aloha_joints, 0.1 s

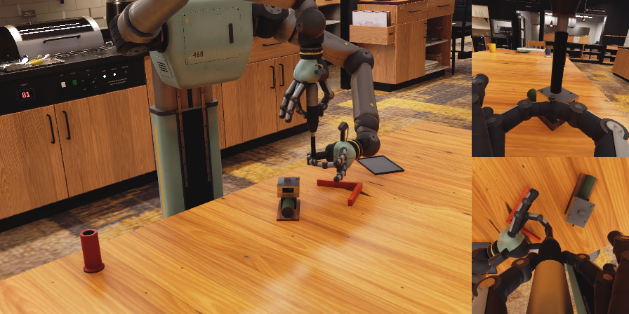R joints 119 -6 -112 82 -69 32 -78, 508 88 247, -1 0 -100, -24 -97 0, 25, tips 0 -22 144, 23 78 145, 0 20 146, -23 77 145. L joints 42 54 -82 90 3 47 140, 513 88 98, 17 -98 0, -98 -17 0, 0, tips 0 9 129, 23 -82 143, 0 -6 130, -23 -82 143. Torso joints 705. Base. Camera 1766 -872 660, -82 47 -32, 51 86 -6
[0.732, 0.943, -1.440, 1.571, 0.060, 0.818, 2.445, 0.00, 0.000, 0.009, 0.129, 0.023, -0.082, 0.143, 0.000, -0.006, 0.130, -0.023, -0.082, 0.143, 2.083, -0.099, -1.958, 1.436, -1.198, 0.566, -1.360, 0.20, 0.000, -0.022, 0.144, 0.023, 0.078, 0.145, 0.000, 0.020, 0.146, -0.023, 0.077, 0.145, 0.705, 0.000, 0.000, 0.000]

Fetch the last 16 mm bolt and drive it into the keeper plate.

[0.730, 0.949, -1.439, 1.580, 0.061, 0.814, 2.443, 0.00, 0.000, 0.007, 0.127, 0.023, -0.082, 0.143, 0.000, -0.002, 0.127, -0.023, -0.082, 0.143, 2.084, -0.099, -1.957, 1.436, -1.199, 0.567, -1.360, 0.08, 0.000, 0.005, 0.132, 0.023, 0.078, 0.145, 0.000, -0.021, 0.121, -0.023, 0.077, 0.145, 0.705, 0.000, 0.000, 0.000]
